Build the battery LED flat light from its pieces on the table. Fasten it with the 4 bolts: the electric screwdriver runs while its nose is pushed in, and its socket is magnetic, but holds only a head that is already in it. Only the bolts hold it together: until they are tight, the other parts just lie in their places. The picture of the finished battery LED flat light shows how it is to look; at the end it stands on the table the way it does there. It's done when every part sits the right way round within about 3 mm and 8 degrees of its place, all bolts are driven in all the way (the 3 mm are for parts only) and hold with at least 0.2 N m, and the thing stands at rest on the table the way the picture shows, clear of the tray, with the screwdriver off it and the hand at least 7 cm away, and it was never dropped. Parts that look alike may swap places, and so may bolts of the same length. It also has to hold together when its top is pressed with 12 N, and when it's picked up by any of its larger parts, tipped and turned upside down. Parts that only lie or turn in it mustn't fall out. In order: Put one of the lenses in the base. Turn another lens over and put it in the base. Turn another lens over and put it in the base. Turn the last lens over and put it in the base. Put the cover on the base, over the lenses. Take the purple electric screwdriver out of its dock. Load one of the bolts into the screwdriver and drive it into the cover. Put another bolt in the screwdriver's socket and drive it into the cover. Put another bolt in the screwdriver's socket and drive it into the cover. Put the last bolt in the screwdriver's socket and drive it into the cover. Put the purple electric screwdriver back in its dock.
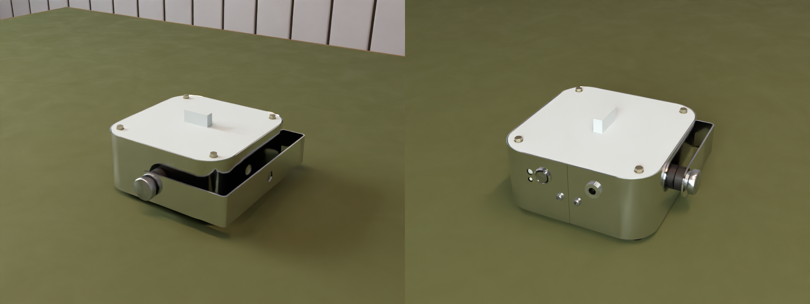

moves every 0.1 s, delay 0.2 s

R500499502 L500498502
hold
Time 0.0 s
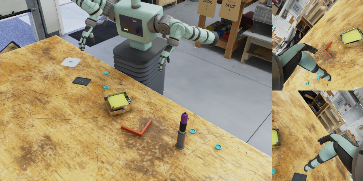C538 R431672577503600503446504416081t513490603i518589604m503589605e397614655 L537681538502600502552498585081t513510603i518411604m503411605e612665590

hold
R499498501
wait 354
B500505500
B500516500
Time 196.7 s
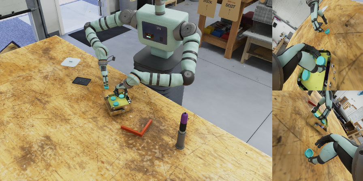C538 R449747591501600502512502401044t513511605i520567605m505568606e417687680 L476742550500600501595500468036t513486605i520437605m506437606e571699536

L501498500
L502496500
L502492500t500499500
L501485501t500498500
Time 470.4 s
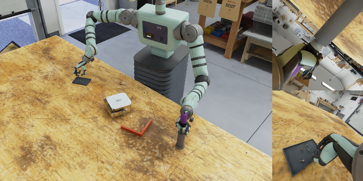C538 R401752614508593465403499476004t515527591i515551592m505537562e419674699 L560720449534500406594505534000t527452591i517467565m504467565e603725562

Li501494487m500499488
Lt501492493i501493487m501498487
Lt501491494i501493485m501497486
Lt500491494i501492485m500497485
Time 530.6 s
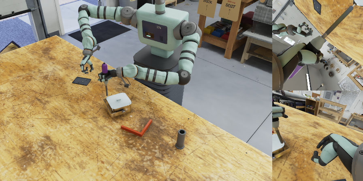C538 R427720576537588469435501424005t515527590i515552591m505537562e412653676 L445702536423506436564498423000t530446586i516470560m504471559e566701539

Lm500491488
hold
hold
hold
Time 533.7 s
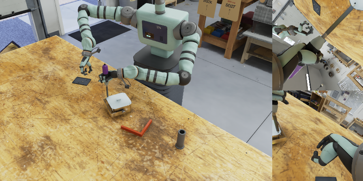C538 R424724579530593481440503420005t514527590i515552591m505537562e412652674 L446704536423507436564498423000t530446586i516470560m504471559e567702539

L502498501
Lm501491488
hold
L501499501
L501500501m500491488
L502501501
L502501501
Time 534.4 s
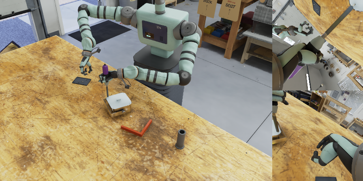C538 R424724579530593481440503420005t514527590i515552591m505537562e412652674 L446705536423506436564498423000t530446586i516470560m505471559e567702540

hold
hold
hold
hold
hold
hold
hold
Lm499491488
hold
hold
hold
Lm500491488
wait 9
Lm501491488
hold
hold
hold
Lm500491488
hold
hold
hold
hold
hold
hold
Lm499491488
hold
hold
hold
Lm500491488
hold
hold
hold
hold
Li502491483
hold
hold
hold
hold
hold
Lm501491488
hold
Li501491483
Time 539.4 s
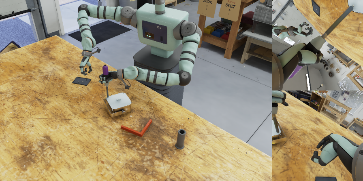C538 R424724579530593481440503420005t514527590i515552591m505537562e412652674 L446706536423507436564498423000t530446586i517470560m504471559e567703540

hold
Lm500491488
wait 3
R501500503500502500500 L502498500
R498504509500507501500 L502499500
R495509516500514501500 L502499500m499491488
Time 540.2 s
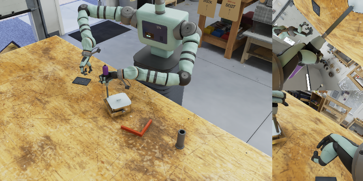C538 R424724579530593481440503420005t514527590i515552591m505537562e412652674 L446706536423506436564498423000t530446586i516470560m505471559e567703540

R493512521500521501500 L502500501
R491512523500525501500 L502501501
R491510521499526501500 L502502500
R491507519499527501500 L502503499
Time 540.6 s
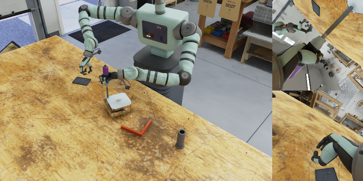C538 R422728585525594475425502434005t514527590i515552591m505537562e412655678 L446706536423507436564499423000t530446586i516470560m504471559e568703540

R491504519500527501500 L502503500
R491503520501527502500e499505494 L502503500
R492504521501527501500
R492507519500525501500e499516495 L501502500
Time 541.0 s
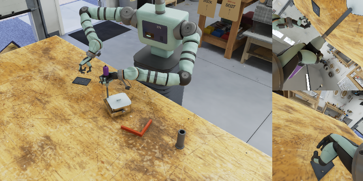C538 R417732593512593466405501468005t515527590i515552591m505537562e412659679 L446707536423507436564499423000t530446586i516470560m504471559e568703540

R493511515501521501500e503542506 Lm501491489
R493514513501519501500e511569518
R491518517500519501500e522580523
R490527521500520501500e531580521 Li502491483
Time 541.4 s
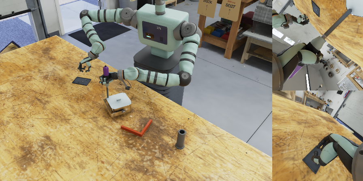C538 R413735601499593465400500504005t514527590i515552591m505537562e412668680 L446707536423508436564499423000t530446586i516470560m504471559e568703539

R492529518500517501500e532564513
R497525509e525542506
R500517502 L502502500m500491488
R501507500501501501500
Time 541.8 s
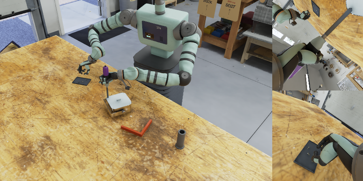C538 R408746608489593466405500531005t515527590i515552591m505537562e424698688 L446707536423507436564498423000t530446586i517470560m505471559e568703540

L501502501
hold
L501502500
hold
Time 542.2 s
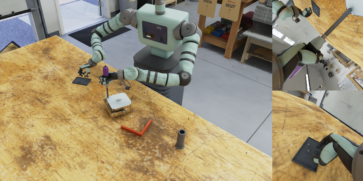C538 R407751609488594467406499533005t514527590i515552591m505537562e427703689 L446707536423507436564498423000t530446586i517470560m505471559e567703540

hold
L501502501
hold
hold
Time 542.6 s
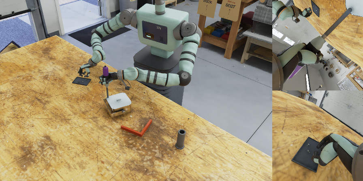C538 R407751609488594467406499533005t514527590i515552591m505537562e427703688 L446707536423507436564498423000t530446586i517470560m505471559e567703540

L502502500
hold
hold
hold
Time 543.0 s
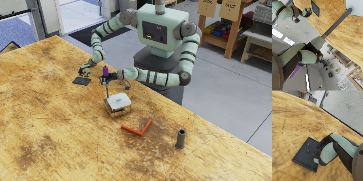C538 R407751609488594467406499533005t515527590i515552591m505537562e427703688 L446708536423507436564498423000t530446586i517470560m505471559e567703540

L502502500
hold
L502502500
hold
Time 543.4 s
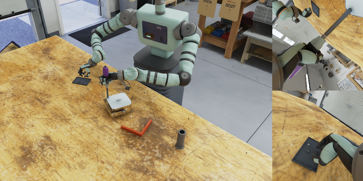C538 R407751609488594467406499533005t514527590i515552591m505537562e427703688 L446708536423507436564498423000t530446586i517470560m505471559e567703540

L502503500
L502503501
hold
hold
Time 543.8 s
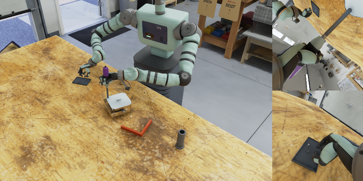C538 R407751609488594467406499533005t515527590i515552591m505537562e427703688 L446708536423507436564499423000t530446586i517470560m505471559e568704540

hold
hold
Li501491483
hold
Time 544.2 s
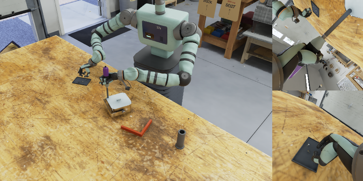C538 R407751609488594467406499533005t514527590i515552591m505537562e427703688 L446708536424508436564498423000t530446586i517471560m505472559e568704540

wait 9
Li502491483
Lm500490489
hold
hold
hold
hold
hold
hold
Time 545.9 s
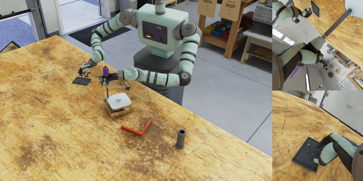C538 R407751609488594467406499533005t514527590i515552591m505537562e427703688 L446708536423507436564498423000t530446586i517470560m504471559e568704540

Li502491484
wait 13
Lm501491488
hold
hold
hold
hold
hold
hold
hold
hold
hold
hold
Lm500491488
hold
hold
hold
hold
hold
Li501491483
hold
hold
R500500499e504505500 L502501500m500491489
R500502498 L502500500
R500505497500499500500e506509498 L502497501
R500508495 L502494501
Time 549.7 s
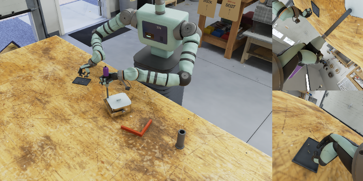C538 R407751609488594467406499533005t514527590i515552591m505537562e428704688 L446708536423507436564498423000t530446586i516470560m505471559e568703540

R499510494e506511495 L502488500
R499510493499499501500 L502480501
R500508497e507509497 L502479501
R501505500 L501482500
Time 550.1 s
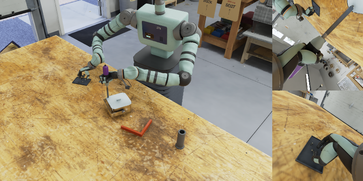C538 R406756606488594467405499532005t514527590i515552591m505537562e430708687 L446705536423507436564499423000t530446586i516470560m505471560e568703539

R502503500500500500500e507508499 L501489500
R501502500
R500501500e505505499 L502497500i502491484
L502498501
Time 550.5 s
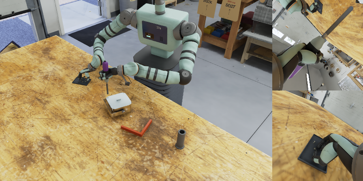C538 R406758605488594467405499532005t514527590i515552591m505537562e433712686 L446699536423507436564498423000t530446586i516470560m505471560e567699537

Rt500500501
hold
Rt500500501i500499500
Rt500504501i500495500
Lm499491488
Ri501495500
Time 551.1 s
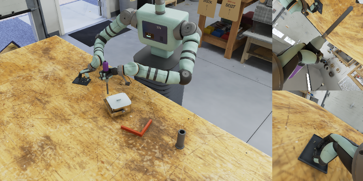C538 R406759605488594467405499532004t515528590i515552591m505537562e434713686 L446699536423507436564498423000t530446586i517470560m505471560e567699537

Rt500503500i501495500
Ri500495500 Lm500491488
Rt499503500i500496500
R501499501t499499500i500499499
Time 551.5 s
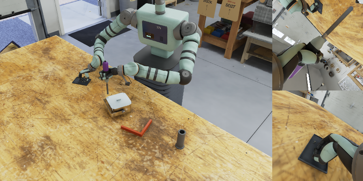C538 R406759605488594467405499532000t515532590i516546592m505537562e434713686 L447699536423507436564498423000t530446586i517470560m504471560e567699537

Rt499500500i500499499m500500499
Rm500500498
Ri500498500m500500497 Li501491483
hold
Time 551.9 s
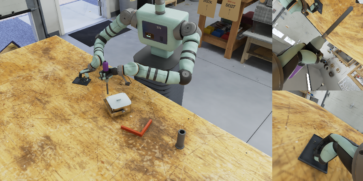C538 R406759605488594467405499532000t515533590i516544592m505537562e434713686 L446699536423507436564498423000t530446586i517470560m504471560e567699537

hold
Rt500501500
Ri500499499
R501498500
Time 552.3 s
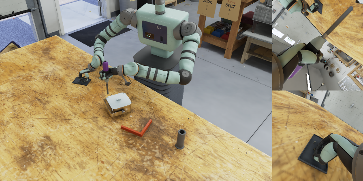C538 R406759605488594467405499532000t515532590i516543592m505537559e434713687 L446699536423507436564498423000t530446586i516470560m504471560e567699537

R501496500e504505499
R501493500
R501491501t500502499e505506499 Lm501491488
R501490501
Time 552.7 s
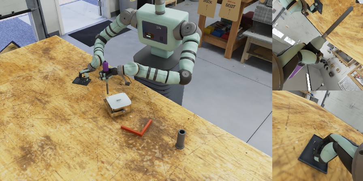C538 R406758605488594467405499532000t515532590i516543592m505537559e435714687 L446699536423507436564498423000t530446586i516470560m504471560e567699537

R501490501e506506498
R501493500
hold
hold
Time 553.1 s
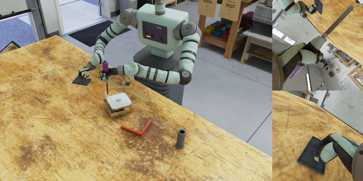C538 R406755605488594467405499532000t515532590i516543592m505537559e437716687 L446699536423507436564498423000t530446586i516470560m505471560e567699537

Lm500491488
hold
hold
hold
Lm499491488
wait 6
Lm500491487
hold
hold
hold
hold
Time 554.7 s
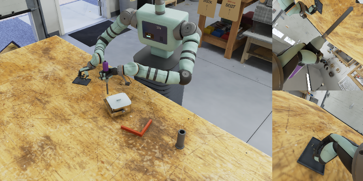C538 R406754605488594467405499532000t515532590i516543592m505537559e438716687 L446699536423507436564498423000t530446586i516470560m505472559e567699537

Lm501491488
hold
hold
hold
Lm500491488
hold
hold
hold
hold
hold
hold
hold
hold
Lm499491488
hold
Li502491484
hold
hold
Lm500491488
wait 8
Lm501491489
hold
hold
hold
Lm500491488
hold
Li501491483
hold
R501497500 L501497501
R502490500e505506497 L501493501m499491488
R502482498499499500500e510510496 L502488501
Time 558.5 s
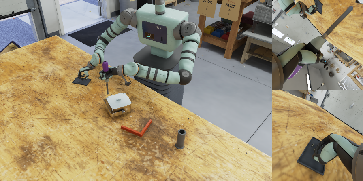C538 R406754605488594467405499532000t515532590i516543592m505537559e438716687 L446699536423507436564498423000t530446586i517470560m505471560e567699537

R506477494495498499500 L503481501
R510476491491496499500 L501475503
R513477489489494499500 L493471509501499500500
R513479488488494499500 L484470515501497499500m500491488
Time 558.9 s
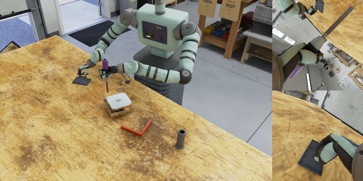C538 R407748604489593464405501530000t515532590i516543592m505537559e440719686 L447695536423507436564498423000t530446586i516470560m504471559e567697536

R511482488488494498500 L479469519500496499500
R509484488489494498500 L478468519500495499500
R508487489489494498500e494493505 L478468520501495499500
R508489490489494499500 L479468520501495500500
